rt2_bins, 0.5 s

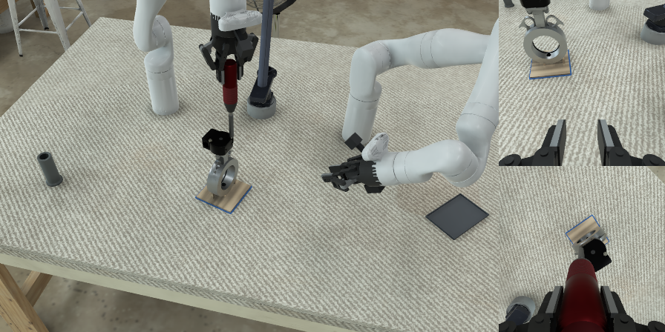R 386 2 404, 3 0 -100, 63 -78 2, 35. L 428 274 178, -34 -73 -59, -91 41 0, 30. Camera 1250 253 989, -69 -16 -70, -23 97 0

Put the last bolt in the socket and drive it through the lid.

0 129 126 130 128 128 128 182 128 128 128 128 128 128 165
